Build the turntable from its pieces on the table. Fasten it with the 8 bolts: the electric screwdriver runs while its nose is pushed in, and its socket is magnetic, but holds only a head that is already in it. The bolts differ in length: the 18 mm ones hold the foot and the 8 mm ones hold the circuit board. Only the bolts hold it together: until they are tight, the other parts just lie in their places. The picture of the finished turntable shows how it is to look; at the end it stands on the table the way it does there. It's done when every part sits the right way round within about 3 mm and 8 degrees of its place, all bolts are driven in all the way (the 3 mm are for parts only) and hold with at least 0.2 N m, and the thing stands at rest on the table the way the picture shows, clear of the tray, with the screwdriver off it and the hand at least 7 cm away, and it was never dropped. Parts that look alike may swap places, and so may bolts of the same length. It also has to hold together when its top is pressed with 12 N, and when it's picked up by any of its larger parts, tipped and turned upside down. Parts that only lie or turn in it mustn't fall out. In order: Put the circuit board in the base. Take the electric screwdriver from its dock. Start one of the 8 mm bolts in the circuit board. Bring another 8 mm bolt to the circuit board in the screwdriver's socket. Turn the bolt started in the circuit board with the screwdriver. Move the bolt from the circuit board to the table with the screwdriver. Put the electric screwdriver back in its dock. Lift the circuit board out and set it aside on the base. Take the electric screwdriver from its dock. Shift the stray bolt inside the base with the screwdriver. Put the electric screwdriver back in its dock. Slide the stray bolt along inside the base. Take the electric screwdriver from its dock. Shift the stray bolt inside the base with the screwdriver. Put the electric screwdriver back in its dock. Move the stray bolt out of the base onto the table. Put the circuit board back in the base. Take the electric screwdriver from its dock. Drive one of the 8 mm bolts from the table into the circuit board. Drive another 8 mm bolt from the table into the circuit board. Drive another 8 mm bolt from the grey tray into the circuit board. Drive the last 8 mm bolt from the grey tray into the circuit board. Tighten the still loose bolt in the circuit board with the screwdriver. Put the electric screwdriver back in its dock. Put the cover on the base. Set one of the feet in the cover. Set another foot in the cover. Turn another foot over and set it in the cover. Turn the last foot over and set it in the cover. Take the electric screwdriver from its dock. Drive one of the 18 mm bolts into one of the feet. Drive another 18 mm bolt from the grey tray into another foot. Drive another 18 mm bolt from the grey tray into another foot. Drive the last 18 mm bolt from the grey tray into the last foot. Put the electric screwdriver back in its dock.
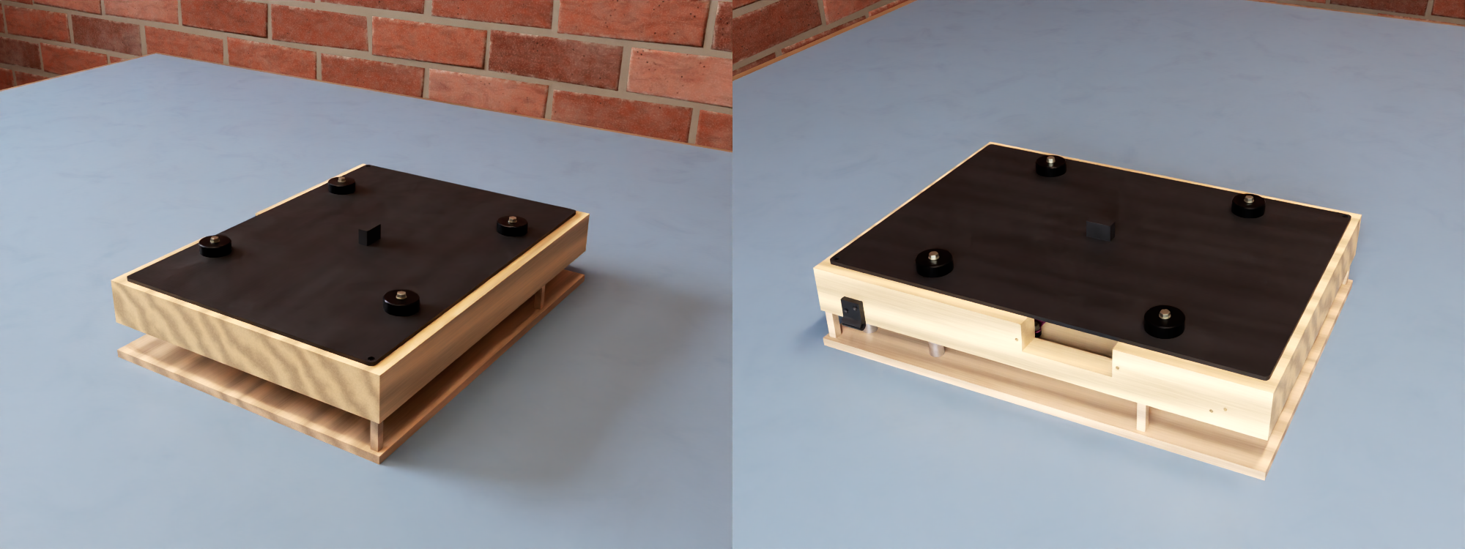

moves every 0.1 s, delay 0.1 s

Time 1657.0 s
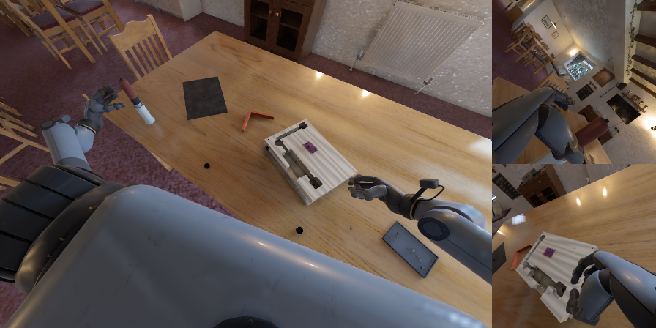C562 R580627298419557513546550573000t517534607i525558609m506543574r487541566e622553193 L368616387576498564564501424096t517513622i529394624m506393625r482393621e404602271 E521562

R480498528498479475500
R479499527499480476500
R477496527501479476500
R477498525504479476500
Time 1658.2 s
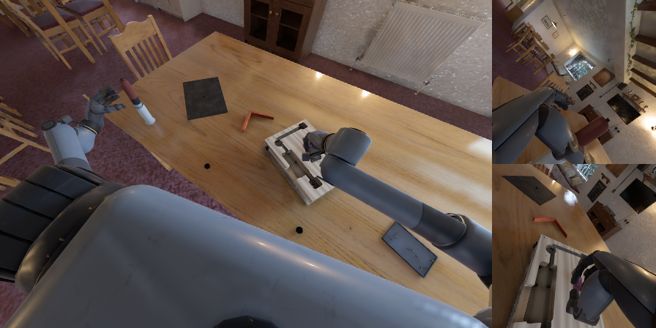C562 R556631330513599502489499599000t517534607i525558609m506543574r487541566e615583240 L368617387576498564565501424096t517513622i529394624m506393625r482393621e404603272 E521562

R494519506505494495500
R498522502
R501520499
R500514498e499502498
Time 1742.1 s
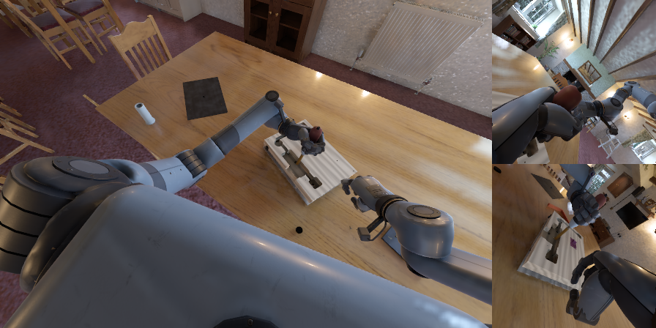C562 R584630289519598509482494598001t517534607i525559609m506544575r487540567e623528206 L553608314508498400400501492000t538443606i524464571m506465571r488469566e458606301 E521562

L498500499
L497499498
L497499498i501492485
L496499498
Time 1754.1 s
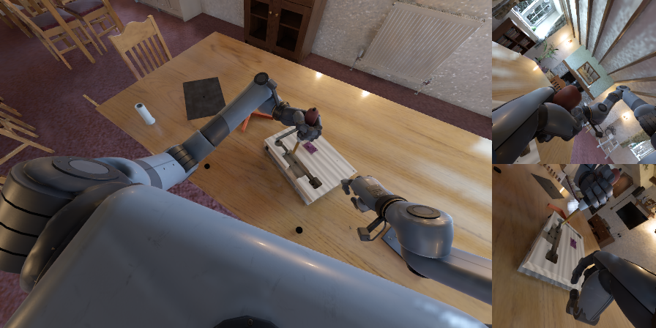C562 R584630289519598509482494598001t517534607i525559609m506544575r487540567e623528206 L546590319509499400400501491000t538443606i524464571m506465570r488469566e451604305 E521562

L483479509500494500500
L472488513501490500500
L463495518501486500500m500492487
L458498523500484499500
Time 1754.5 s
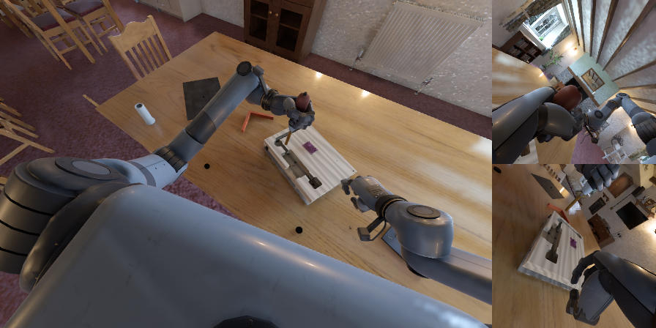C562 R584630289519598509482494598001t517534607i525559609m506544575r487540567e623528206 L535584325524499403403501476000t538443606i524464571m506465570r488469566e439606301 E521562

L457499524500483499500
L456500523500484500500
L455500521500484500500
L456500520500484500500
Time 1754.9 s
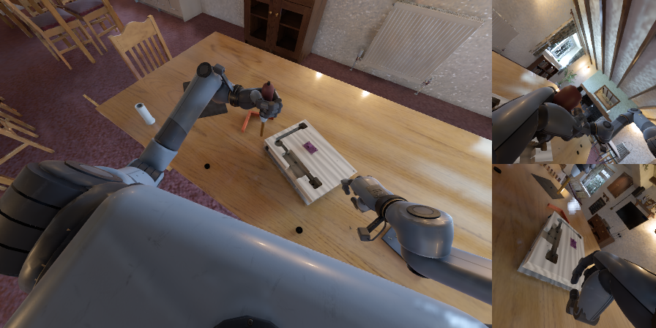C562 R584630289519598509482494598001t517534607i525559609m506544575r487540567e623528206 L518584335546498411411501454000t538443606i524464571m506464571r488469566e427607294 E521562

L455500521501484500500
L455500522501484500500
L456500523500483500500
L456499523500483500500
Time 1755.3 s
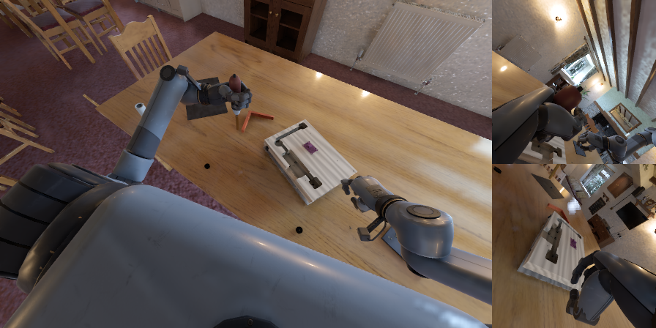C562 R584630289519598509482494598001t517534607i525559609m506544575r487540567e623528206 L497585346570499428428501430000t538443606i524464571m506464571r488469565e414606281 E521562

L457498522500484500500
L459498521501484500500e486496484
L459499521501483500500
L457500522500483500500
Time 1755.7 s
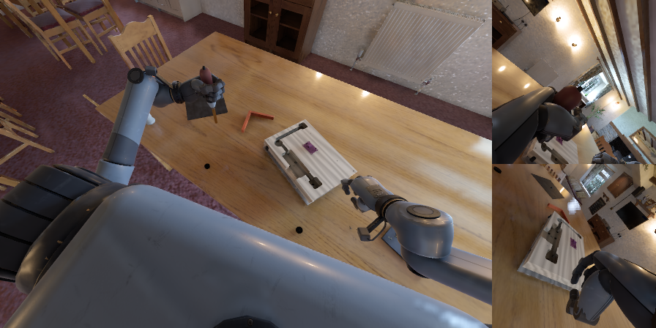C562 R584630289519598509482494598001t517534607i525559609m506544575r487540567e623528206 L478584357586499448448502414000t538443606i524464571m506464571r488469565e408605274 E521562

L456499522500484500500
L458498522500484500500
L458499522500483500500
L458499521500483500500
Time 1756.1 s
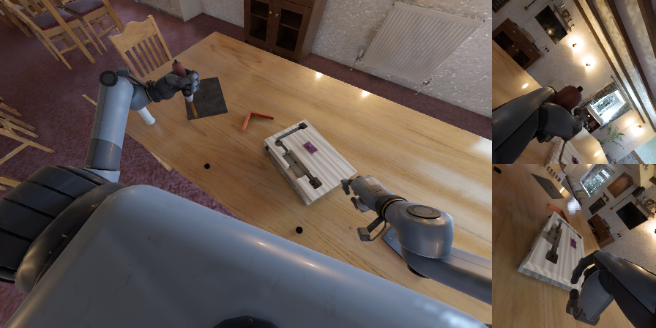C562 R584630289519598509482494598001t517534607i525559609m506544575r487540567e623528206 L459584367596498472472501404000t538443606i524464571m506464570r488469565e405604269 E521562

L459499520500483500500
L461498520501483501500e493496494
L460498521500483501500
L460499521500483500500m500493486
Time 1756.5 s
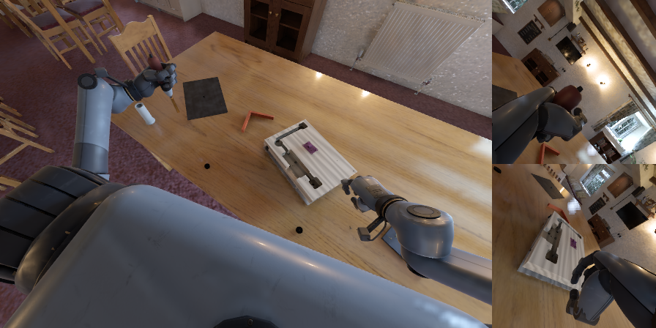C562 R584630289519598509482494598001t517534607i525559609m506544575r487540567e623528206 L440583377600498498498501400000t538443606i524464571m506464570r488469565e403603266 E521562

L460501521500483500500
L460502522500483501500
L460500521500483501500
L459497521500483500500
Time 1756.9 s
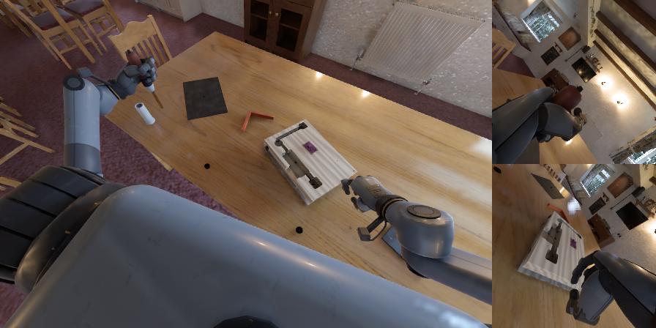C562 R584630289519598509482494598001t517534607i525559609m506544575r487540567e623528206 L424584386598498520520502402000t538443606i524464571m506465570r488469565e403603266 E521562

L460496521500483500500
L461497522500482501500e493493504
L463498522500483501500
L464499520500483500500
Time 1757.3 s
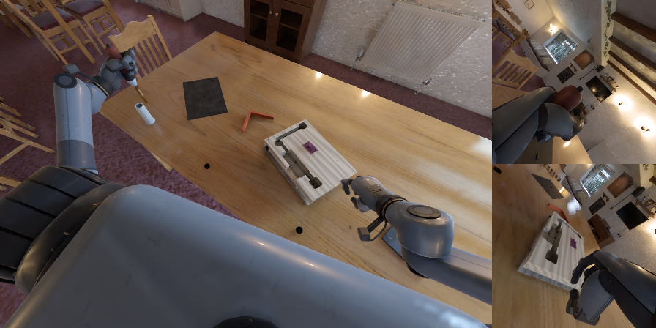C562 R584630289519598509482494598001t517534607i525559609m506544575r487540567e623528206 L403583398588497547547502412000t538443606i524464571m506465570r488469565e401600269 E521562

L468501518500485500500
L474505514499488501500m500492487
L483506510499491501500
L492504506500495501500
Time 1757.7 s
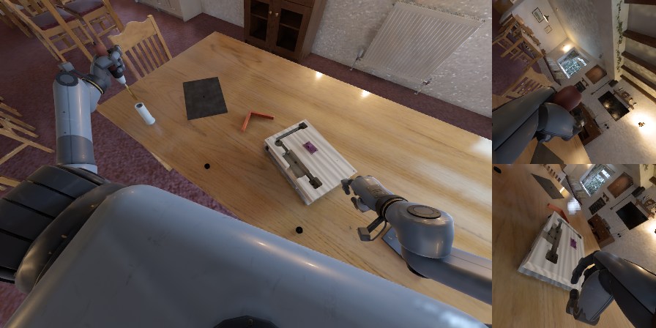C562 R584630289519598509482494598001t517534607i525559609m506544575r487540567e623528206 L391585404578498562562501422000t538443606i524464571m506465570r488469565e401599272 E521562

hold
L501500500
hold
hold
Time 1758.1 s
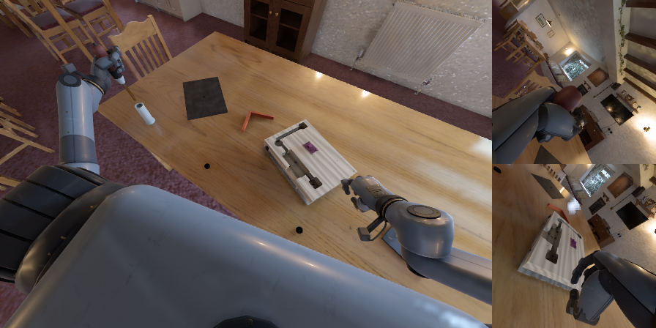C562 R584630289519598509482494598001t517534607i525559609m506544575r487540567e623528206 L390586405577497564564502423000t538443606i524464571m506465570r488469565e401600273 E521562

L500499500499500501500
hold
hold
L501499499499500500500
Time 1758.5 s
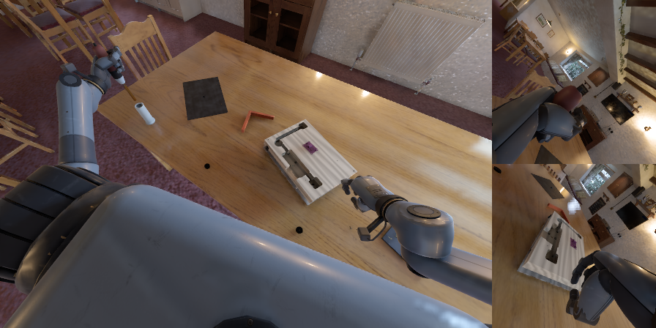C562 R584630289519598509482494598001t517534607i525559609m506544575r487540567e623528206 L390586405577498564564502423000t538443606i524464571m506465570r488469565e401600273 E521562

hold
L500498500
hold
Lr499490489
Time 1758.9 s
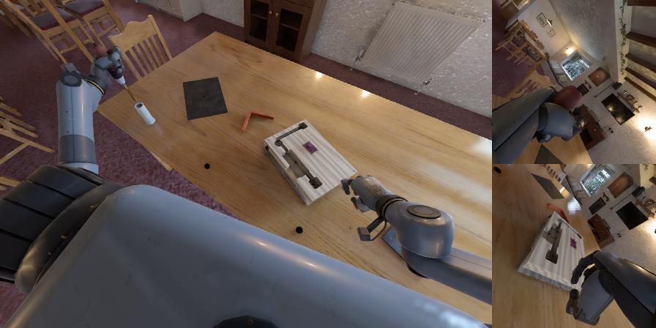C562 R584630289519598509482494598001t517534607i525559609m506544575r487540567e623528206 L390586405577498564564501423000t538443606i524464571m506465570r488469565e401599273 E521562

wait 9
L500500499
L501503499
L501508499
L501515499
L500522499499499501500
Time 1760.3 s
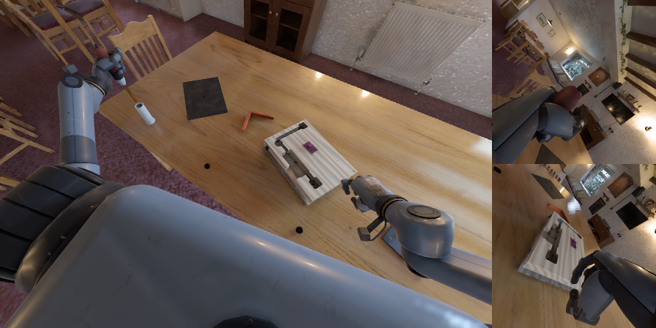C562 R584630289519598509482494598001t517534607i525559609m506544575r487540567e623528206 L391588405577498564564501423000t538443606i524464571m506465570r488469565e402600273 E521562

L499527500
L499528500
L499529500
L499528500
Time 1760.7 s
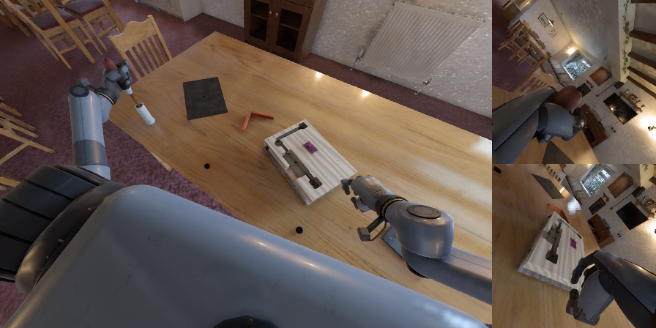C562 R584630289519598509482494598001t517534607i525559609m506544575r487540567e623528206 L390601405577499564564501423000t538443606i524464571m506465570r488469565e408605275 E521562

L500525501
L501521501
L501517500r499490490
L500514498m500492488
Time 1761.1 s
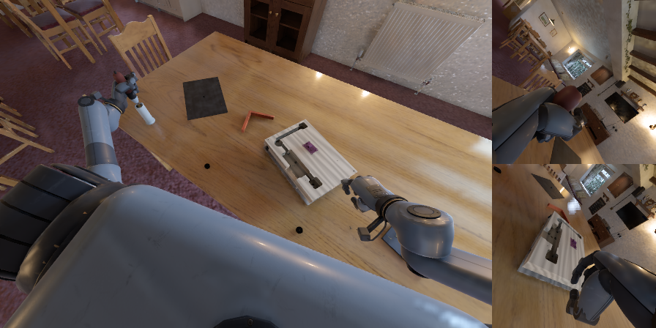C562 R584630289519598509482494598001t517534607i525559609m506544575r487540567e623528206 L390612406577498564564501423000t538443606i524464571m506465570r488469565e412606278 E521562

L500510498
L500506499
L500503499
L500502500
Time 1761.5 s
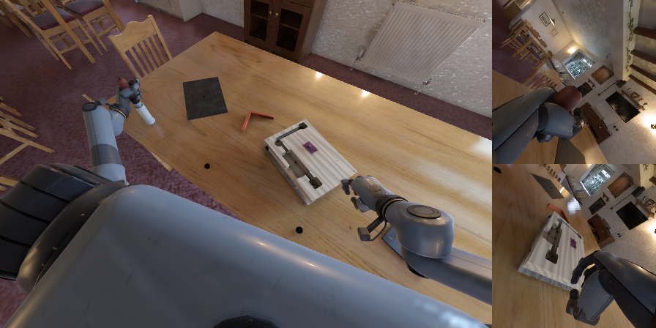C562 R584630289519598509482494598001t517534607i525559609m506544575r487540567e623528206 L390616405577498564564501423000t538443606i524464571m506464570r488468565e413607279 E521562

Lr499490489
hold
Lm500492487
hold
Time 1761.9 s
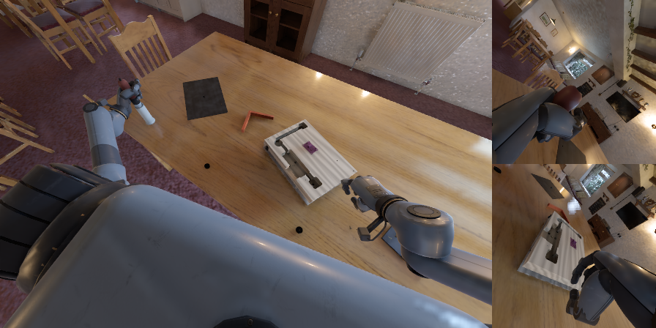C562 R584630289519598509482494598001t517534607i525559609m506544575r487540567e623528206 L390617405576499565565501424000t538443606i524464571m506464570r488469565e413607279 E521562

L500500500501501500500i500497496m500498496r500496496
Lt498502504i500500510m500499501r500497497
Lt496523516i500491536m500493523r500499509
Lt489544520i502461552m500465547r499480542
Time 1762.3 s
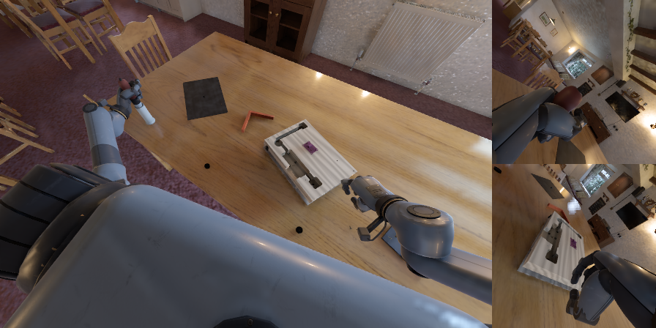C562 R584630289519598509482494598001t517534607i525559609m506544575r487540567e623528206 L390617405577498564564501423000t538450612i524464582m506464577r488469569e413607280 E521562

Lt482558511i504440544m500444548r497450554
Lt486542503i505446519m500439529r494429541
Lt489527496i503469500m500465507r495443513
Lt494513497i501486497m500483500r497471499
